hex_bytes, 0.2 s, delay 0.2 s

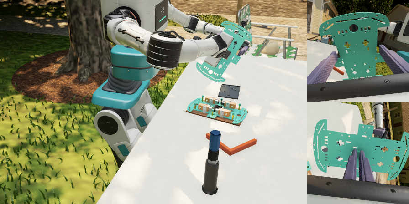R 287 409 1200, 30 40 86, 52 -83 21, 7. L 315 382 1228, -46 -10 -89, -80 -40 45, 113. Base. Camera 658, -1 47 88, 100 1 0

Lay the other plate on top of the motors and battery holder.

800800800800800800FFF7FB80277E8008008001E9800800800
